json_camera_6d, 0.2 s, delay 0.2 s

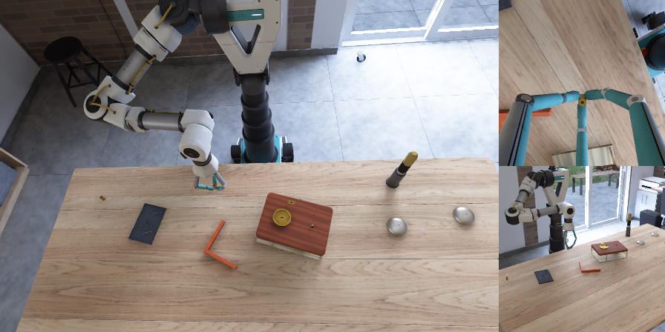R -128 76 1070, 8 49 87, 86 -48 19, 8, tips 0 -10 199, 10 6 199, -9 6 198. Base. Camera 1808, -9 -49 -86
{"arm": {"position": [-0.128, 0.076, 1.070], "rotation": [-0.505, -0.731, 0.459, 0.859, -0.477, 0.187], "gripper": 0.008, "thumb": [0.000, -0.010, 0.199], "index": [0.010, 0.006, 0.199], "middle": [-0.009, 0.006, 0.198]}, "base": [0.000, 0.000, 0.000]}

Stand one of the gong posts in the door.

{"arm": {"position": [-0.030, 0.095, 1.035], "rotation": [-0.504, -0.727, 0.466, 0.859, -0.476, 0.187], "gripper": 0.000, "thumb": [0.000, -0.005, 0.197], "index": [0.001, 0.002, 0.196], "middle": [-0.001, 0.002, 0.195]}, "base": [0.000, 0.000, 0.000]}
